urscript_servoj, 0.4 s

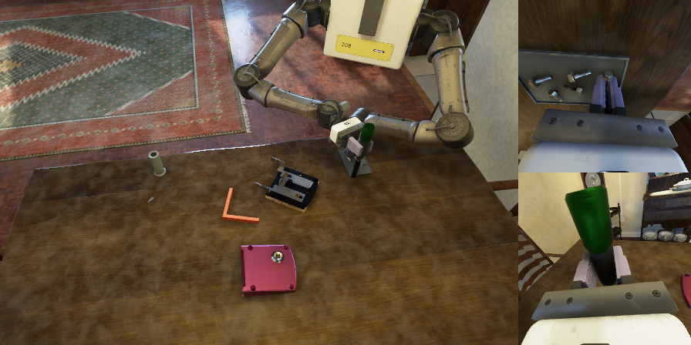R joints 66 23 -83 106 -17 -30 -96, 561 97 329, 64 77 1, 77 -64 0, 29. L joints 66 23 -117 121 51 -73 -136, 281 60 16, 0 -1 -100, -90 -43 1, 5. Torso joints 601. Base. Camera 1345 79 1095, -59 -24 -77, -36 93 -1
servoj([1.1521, 0.4026, -1.4411, 1.8441, -0.2954, -0.5281, -1.6756]) # right
rq_move(176) # right
servoj([1.1493, 0.4098, -2.0393, 2.1073, 0.8878, -1.2750, -2.3690]) # left
rq_move(243) # left
set_torso([0.601])
set_base([0.000, 0.000, 0.0000])

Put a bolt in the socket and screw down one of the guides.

servoj([1.1523, 0.4018, -1.4401, 1.8433, -0.2960, -0.5276, -1.6754]) # right
rq_move(207) # right
servoj([1.1593, 0.4180, -2.0329, 2.1275, 0.8837, -1.2849, -2.3540]) # left
rq_move(255) # left
set_base([0.000, 0.000, 0.0002])
